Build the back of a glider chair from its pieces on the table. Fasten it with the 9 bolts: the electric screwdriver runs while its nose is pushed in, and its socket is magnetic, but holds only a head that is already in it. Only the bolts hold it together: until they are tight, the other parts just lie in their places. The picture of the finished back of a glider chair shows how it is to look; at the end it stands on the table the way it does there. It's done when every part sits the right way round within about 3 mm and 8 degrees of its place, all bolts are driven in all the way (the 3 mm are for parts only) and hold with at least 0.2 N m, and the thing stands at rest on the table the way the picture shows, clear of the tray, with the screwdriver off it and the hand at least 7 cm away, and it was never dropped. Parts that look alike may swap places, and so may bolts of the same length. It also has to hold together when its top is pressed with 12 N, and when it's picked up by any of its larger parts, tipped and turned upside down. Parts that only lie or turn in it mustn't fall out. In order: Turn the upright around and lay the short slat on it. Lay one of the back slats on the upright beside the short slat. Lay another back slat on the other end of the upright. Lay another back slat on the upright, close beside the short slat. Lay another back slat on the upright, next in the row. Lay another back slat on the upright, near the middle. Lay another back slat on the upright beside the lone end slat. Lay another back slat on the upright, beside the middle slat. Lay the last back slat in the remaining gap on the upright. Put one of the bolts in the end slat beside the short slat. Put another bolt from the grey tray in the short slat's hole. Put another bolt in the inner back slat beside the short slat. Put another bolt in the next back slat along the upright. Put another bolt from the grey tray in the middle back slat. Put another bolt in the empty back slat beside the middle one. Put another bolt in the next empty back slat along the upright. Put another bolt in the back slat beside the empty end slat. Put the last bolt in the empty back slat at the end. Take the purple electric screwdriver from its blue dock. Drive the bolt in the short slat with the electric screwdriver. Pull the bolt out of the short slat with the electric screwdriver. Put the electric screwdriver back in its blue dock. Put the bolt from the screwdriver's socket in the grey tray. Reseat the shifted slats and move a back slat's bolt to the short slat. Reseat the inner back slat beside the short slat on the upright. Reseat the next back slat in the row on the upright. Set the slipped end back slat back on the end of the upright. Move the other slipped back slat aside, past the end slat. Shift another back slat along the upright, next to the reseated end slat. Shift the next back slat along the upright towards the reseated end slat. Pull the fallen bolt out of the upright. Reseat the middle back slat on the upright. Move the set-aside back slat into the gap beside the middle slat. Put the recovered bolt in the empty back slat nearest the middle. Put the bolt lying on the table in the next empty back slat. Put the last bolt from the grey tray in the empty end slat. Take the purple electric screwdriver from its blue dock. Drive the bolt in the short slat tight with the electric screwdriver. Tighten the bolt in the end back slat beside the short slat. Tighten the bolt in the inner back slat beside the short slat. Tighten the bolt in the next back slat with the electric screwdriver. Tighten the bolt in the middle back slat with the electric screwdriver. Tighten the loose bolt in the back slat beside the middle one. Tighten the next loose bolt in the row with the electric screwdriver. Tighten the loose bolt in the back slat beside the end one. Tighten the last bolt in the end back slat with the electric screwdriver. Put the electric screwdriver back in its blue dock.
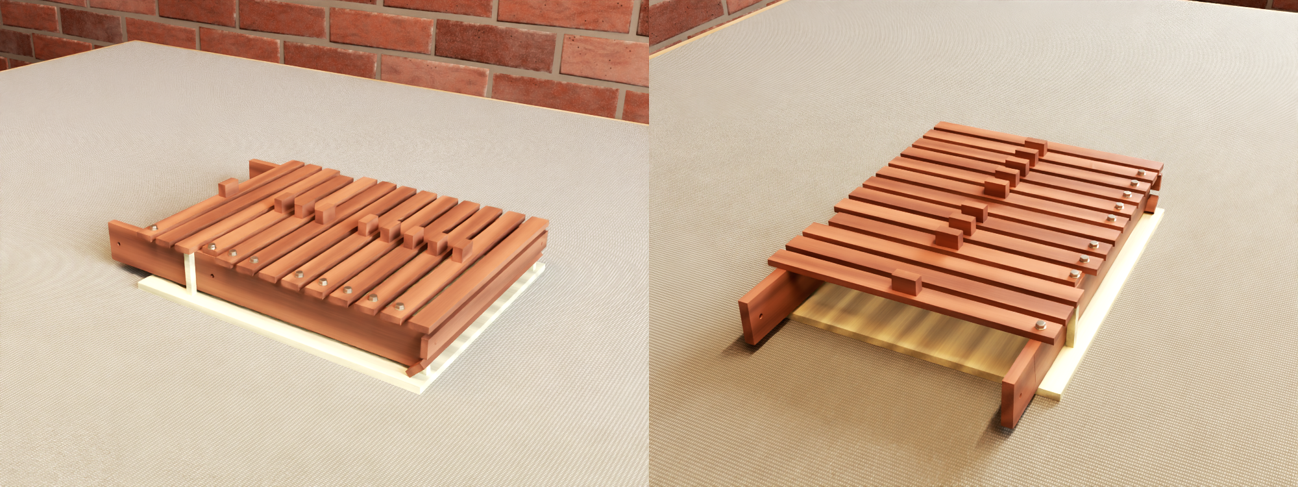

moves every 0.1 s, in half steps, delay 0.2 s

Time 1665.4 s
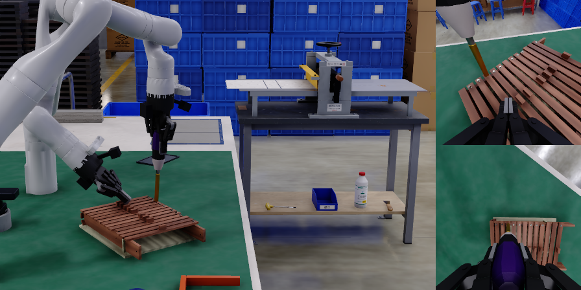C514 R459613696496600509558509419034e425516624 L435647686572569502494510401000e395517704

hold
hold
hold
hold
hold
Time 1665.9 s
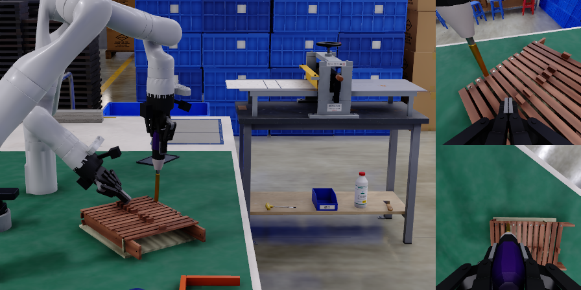C514 R459613696496600509558509419034e425516624 L435647686572569502494510401000e395517704

hold
hold
hold
hold
hold
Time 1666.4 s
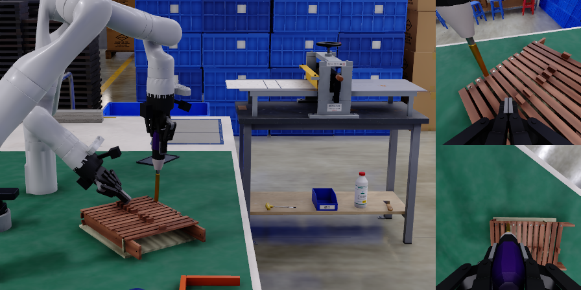C514 R459613696496600509558509419034e425516624 L435647686572569502494510401000e395517704

hold
R500500500
R500502500
hold
hold
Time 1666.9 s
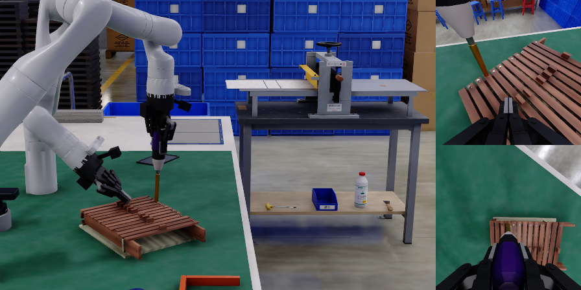C514 R459613696496600509558509419034e425516624 L435647686572569502494510401000e395517704

R502504500
R502506500
hold
R500506500
hold
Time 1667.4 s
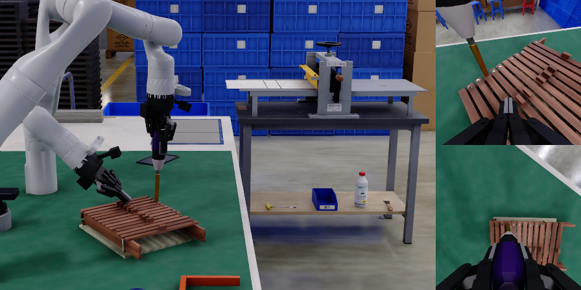C514 R459613696496600509559510419034e425516624 L435647686572569502494510401000e395517704

R500506500
R500506500
hold
hold
hold
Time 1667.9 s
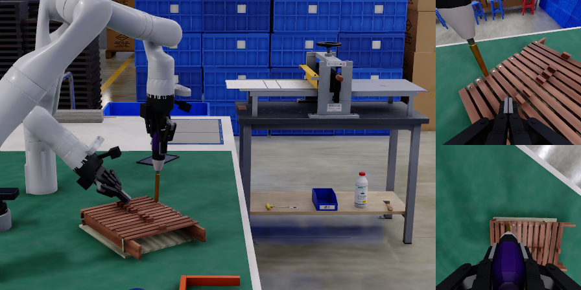C514 R459613696496600509558510419034e425516624 L435647686572569502494510401000e395517704

hold
hold
hold
R502506500
hold
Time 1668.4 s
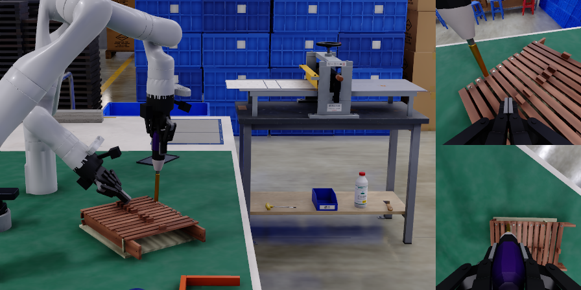C514 R459613696496600509559510420034e425516624 L435647686572569502494510401000e395517704

hold
hold
hold
hold
hold
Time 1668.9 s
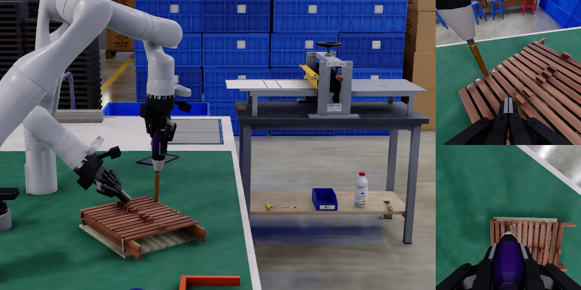C514 R459614696496599509559510420034e425516624 L435647686572569502494510401000e395517704

hold
hold
R502502500
R502500500
R500498500
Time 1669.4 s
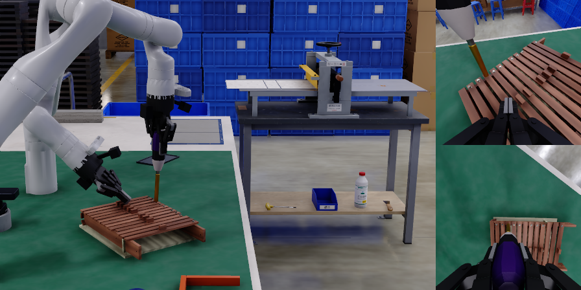C514 R459614696496599509558510419034e425516624 L435647686572569502494510401000e395517704

R500498500
R502498500
hold
hold
hold
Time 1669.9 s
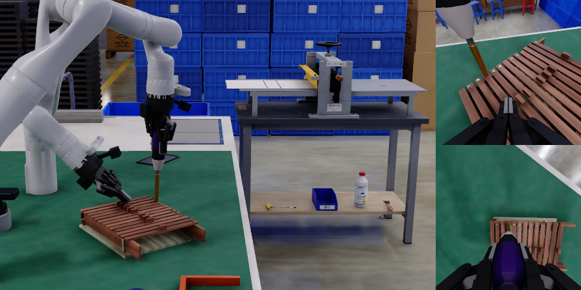C514 R459613696496599509559510419034e425516624 L435647686572570502494510401000e395517704

hold
hold
hold
hold
hold
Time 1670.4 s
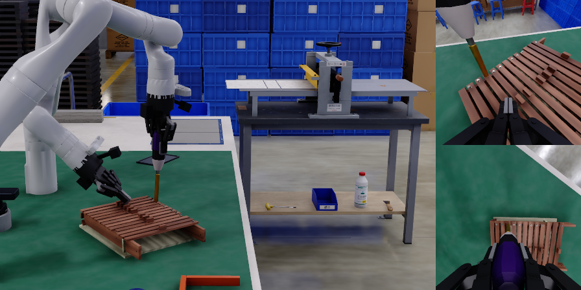C514 R459613696496599509558510419034e425516624 L435647686572570502494510401000e395517704

hold
hold
hold
hold
hold
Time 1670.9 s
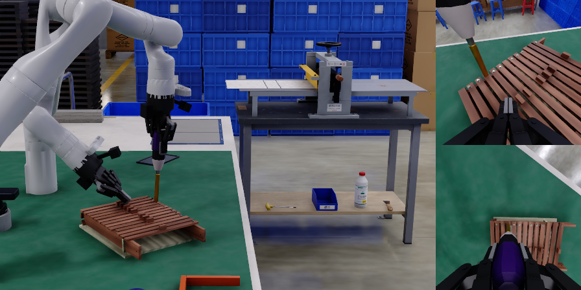C514 R459613696496599509558510419034e425516624 L435647686572569502494510401000e395517704

hold
hold
hold
hold
hold
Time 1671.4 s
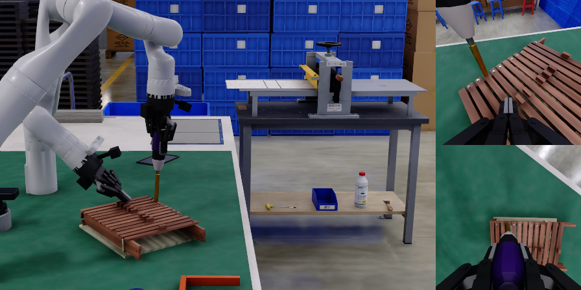C514 R459613696496599509558510419034e425516624 L435647686572570502494510401000e395517704

hold
hold
hold
hold
hold
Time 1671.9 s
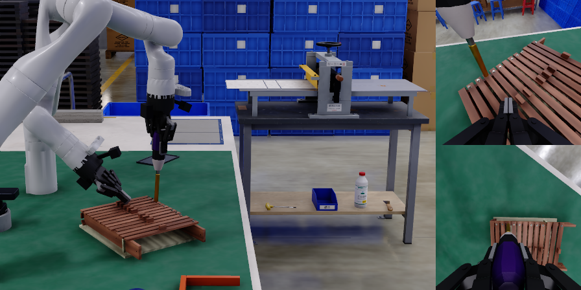C514 R459613696496599509558510419034e425516624 L435647686572570502494510401000e395517704

hold
hold
hold
hold
hold
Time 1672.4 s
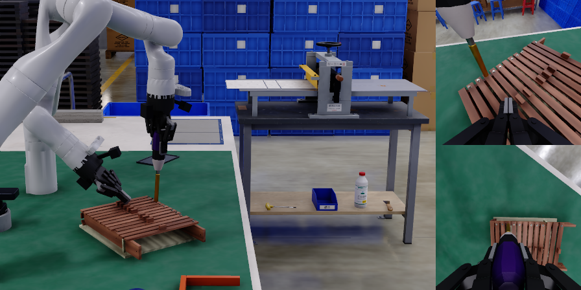C514 R459613696496599509558510419034e425516624 L435647686572570502494510401000e395517704

hold
hold
hold
hold
hold
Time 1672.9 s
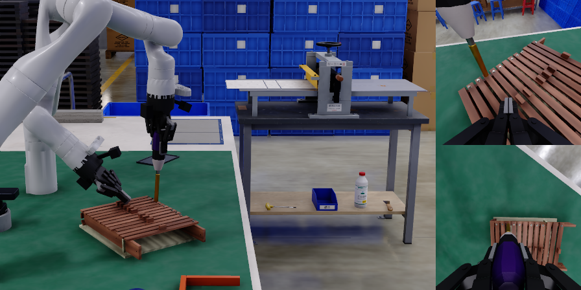C514 R459613696496599509558510419034e425516624 L435647686572570502494510401000e395517704

hold
hold
hold
hold
hold
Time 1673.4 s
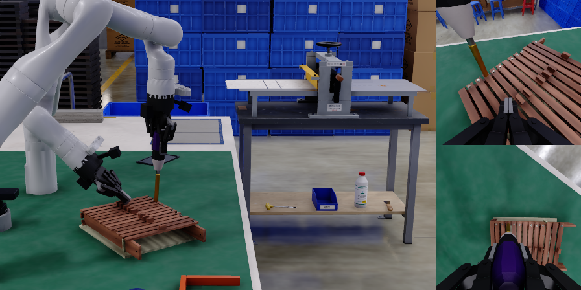C514 R459613696496599509558510419034e425516624 L435647686572570502494510401000e395517704

hold
hold
hold
hold
hold
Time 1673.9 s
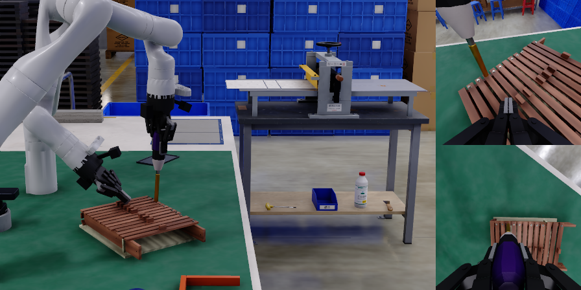C514 R459613696496599509558510419034e425516624 L435647686572570502494510401000e395517704

hold
hold
hold
hold
hold
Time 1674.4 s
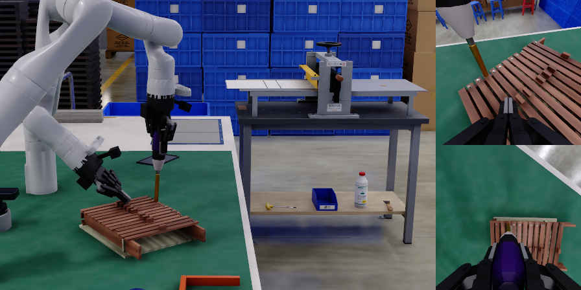C514 R459613696496599509558510419034e425516624 L435647686572569502494510401000e395517704

hold
hold
hold
hold
hold
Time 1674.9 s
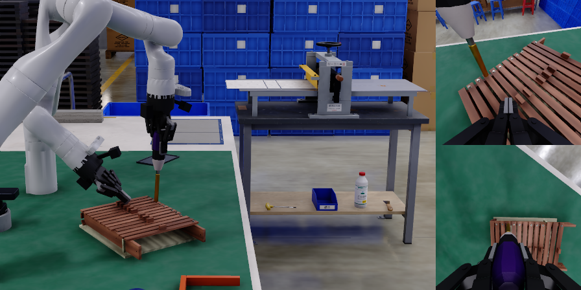C514 R459613696496599509558510419034e425516624 L435647686572570502494510401000e395517704

hold
hold
hold
hold
hold
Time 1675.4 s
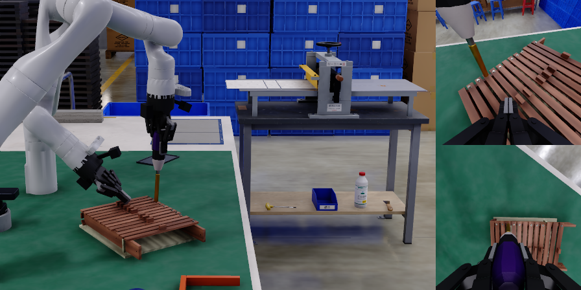C514 R459613696496599509558510419034e425516624 L435647686572570502494510401000e395517704

hold
hold
R500500500
hold
R500502500
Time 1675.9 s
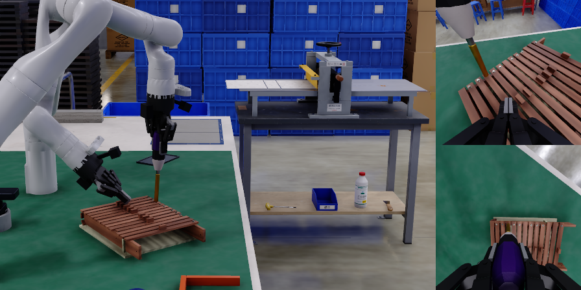C514 R459613696496599509558510419034e425516624 L435647686572570502494510401000e395517704

hold
R500504500
hold
R500506500
hold
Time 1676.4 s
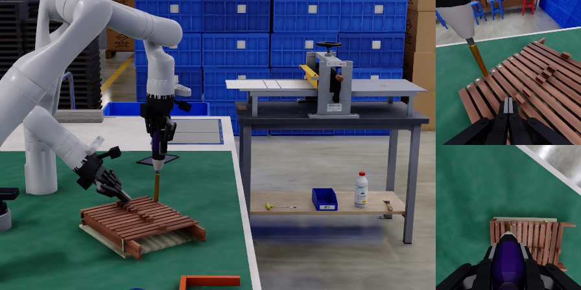C514 R459613696496599509558510419034e425516624 L435647686572570502494510401000e395517704

R500508500
hold
R500508500
R500508500
R500510500
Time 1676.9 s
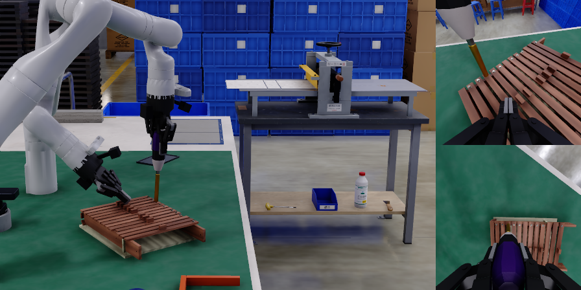C514 R459614696496599509558510419034e425516624 L435647686572570502494510401000e395517704

hold
hold
hold
hold
hold
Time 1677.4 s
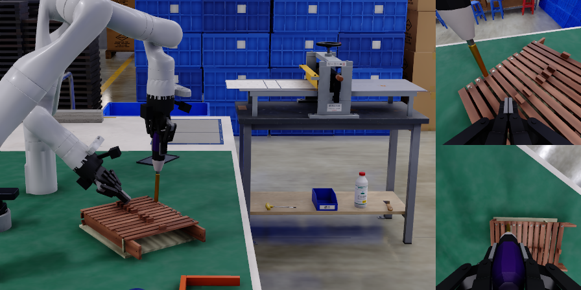C514 R459614696496599509558510420034e425516624 L435647686572570502494510401000e395516704

hold
hold
hold
hold
hold
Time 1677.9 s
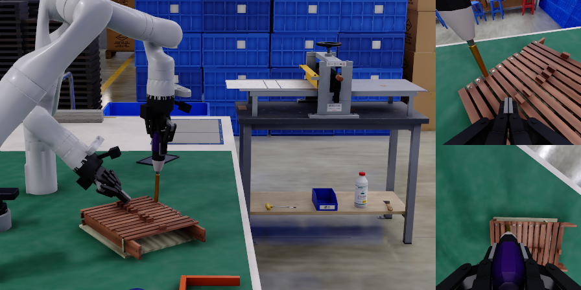C514 R459614696496599509558510420034e425516624 L435647686572570502494510401000e395517704

hold
hold
hold
hold
hold
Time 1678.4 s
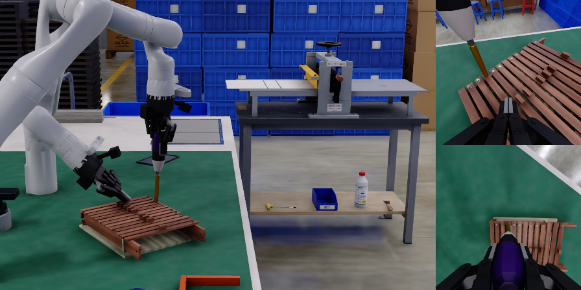C514 R459614696496599509558510419034e426516624 L435647686572570502494510401000e395516704

hold
hold
hold
hold
hold
